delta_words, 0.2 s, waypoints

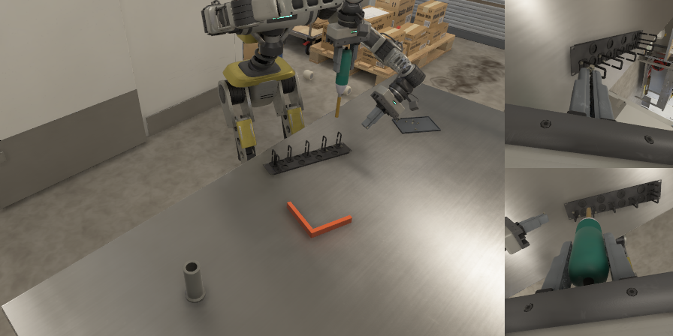R 259 500 1099, 1 100 0, -91 0 -41, 36. L 380 735 1165, -67 67 -32, -68 -73 -10, 2. Base. Camera 1590, 0 62 78, 100 0 0

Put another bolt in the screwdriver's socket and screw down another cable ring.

R up 1 close 10 L left 27 up 8 near 16 tipnear 16 cw 11 close 2 B500500500
